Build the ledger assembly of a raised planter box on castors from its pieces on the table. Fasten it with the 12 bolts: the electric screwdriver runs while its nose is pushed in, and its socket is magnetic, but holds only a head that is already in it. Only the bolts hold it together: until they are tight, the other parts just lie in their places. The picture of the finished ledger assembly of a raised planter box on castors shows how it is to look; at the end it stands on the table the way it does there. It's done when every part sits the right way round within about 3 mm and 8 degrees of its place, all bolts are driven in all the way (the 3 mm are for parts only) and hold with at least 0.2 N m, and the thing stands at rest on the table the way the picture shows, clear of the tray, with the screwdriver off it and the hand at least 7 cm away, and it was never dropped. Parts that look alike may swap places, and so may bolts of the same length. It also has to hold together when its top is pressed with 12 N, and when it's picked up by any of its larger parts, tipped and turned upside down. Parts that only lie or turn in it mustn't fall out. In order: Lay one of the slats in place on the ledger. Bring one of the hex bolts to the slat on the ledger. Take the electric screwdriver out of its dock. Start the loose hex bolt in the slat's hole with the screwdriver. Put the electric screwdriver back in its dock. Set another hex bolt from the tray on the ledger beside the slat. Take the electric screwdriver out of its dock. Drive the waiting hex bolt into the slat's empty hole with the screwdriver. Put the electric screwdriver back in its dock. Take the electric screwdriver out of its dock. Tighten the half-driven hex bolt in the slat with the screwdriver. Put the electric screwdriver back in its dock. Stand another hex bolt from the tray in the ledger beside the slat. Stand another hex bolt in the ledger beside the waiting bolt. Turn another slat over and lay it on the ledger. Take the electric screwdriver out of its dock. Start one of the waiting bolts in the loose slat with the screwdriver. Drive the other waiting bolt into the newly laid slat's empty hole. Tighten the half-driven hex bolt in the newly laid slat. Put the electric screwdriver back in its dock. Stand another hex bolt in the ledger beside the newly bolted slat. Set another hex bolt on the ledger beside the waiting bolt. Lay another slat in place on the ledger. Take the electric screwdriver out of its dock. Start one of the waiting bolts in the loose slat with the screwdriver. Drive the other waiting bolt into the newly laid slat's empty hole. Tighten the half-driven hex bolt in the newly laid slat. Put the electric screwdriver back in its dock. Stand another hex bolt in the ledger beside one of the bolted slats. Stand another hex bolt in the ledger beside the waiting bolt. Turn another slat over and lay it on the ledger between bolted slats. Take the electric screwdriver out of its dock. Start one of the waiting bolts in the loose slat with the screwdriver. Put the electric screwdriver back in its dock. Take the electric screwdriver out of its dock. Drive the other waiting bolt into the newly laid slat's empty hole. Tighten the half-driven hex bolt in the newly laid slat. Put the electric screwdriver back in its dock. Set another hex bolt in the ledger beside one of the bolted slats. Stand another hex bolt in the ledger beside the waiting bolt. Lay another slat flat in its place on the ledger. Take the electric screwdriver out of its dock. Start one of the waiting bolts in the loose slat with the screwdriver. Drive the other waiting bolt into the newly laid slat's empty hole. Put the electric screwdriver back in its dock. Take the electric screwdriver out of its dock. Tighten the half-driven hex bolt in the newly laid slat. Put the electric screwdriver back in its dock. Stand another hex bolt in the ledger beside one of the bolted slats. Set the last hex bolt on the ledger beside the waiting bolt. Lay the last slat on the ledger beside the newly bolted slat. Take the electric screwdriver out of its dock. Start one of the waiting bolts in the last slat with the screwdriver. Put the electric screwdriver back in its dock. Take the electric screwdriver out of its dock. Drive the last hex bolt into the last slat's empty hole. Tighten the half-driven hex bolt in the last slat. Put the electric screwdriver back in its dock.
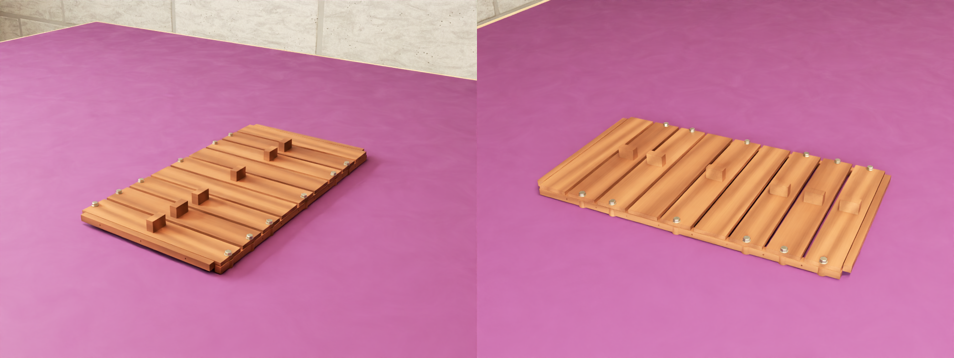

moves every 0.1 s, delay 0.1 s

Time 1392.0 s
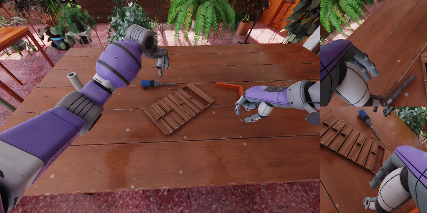C550 R572580316500600501447500585009t515530624i515564625m507544574r490540566e620551233 L505585386509599505461508408044t515483625i521424626m504424626r488423622e449564305 E513550

L480512509497483504500
L480511509498484504500
L482510508498486504500
L486508506498489503500
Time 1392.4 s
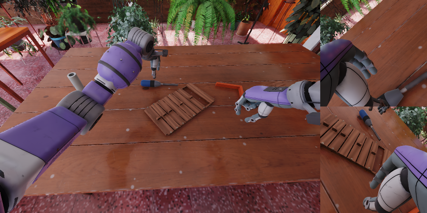C550 R572580316500600501447500585009t515530624i515564625m507544574r490540566e620551233 L496590390503600502485503401050t515486624i521421625m504421625r488420622e450564306 E513550

L491506504499492502500
L495503503
hold
hold
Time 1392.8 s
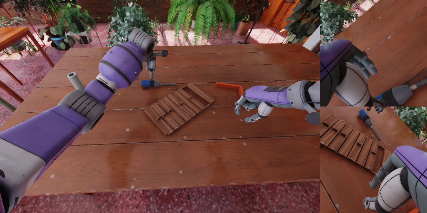C550 R572580316500600501447500585009t515530624i515564625m507544574r490540566e620551233 L493592392501600501494501400050t515486624i521421625m504421625r488420622e451563306 E513550

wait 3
L499505499
L498512498
L497517497500501500500
L497518497
